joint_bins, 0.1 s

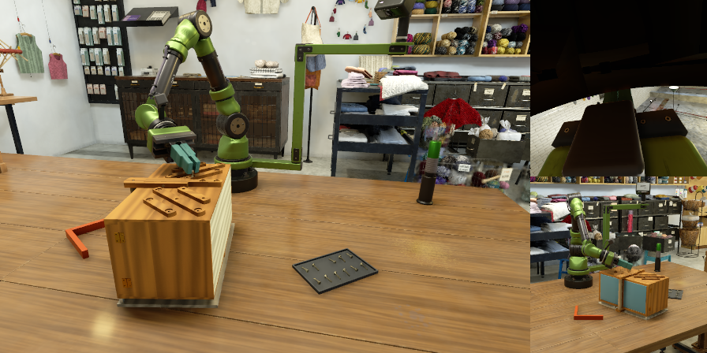R joints 48 17 29 128 68 66 22, 422 41 201, 59 73 -35, -78 62 -2, 6. Camera 1021 324 400, -93 -19 -33, -21 98 1

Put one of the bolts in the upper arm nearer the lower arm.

128 128 128 128 128 128 128 57
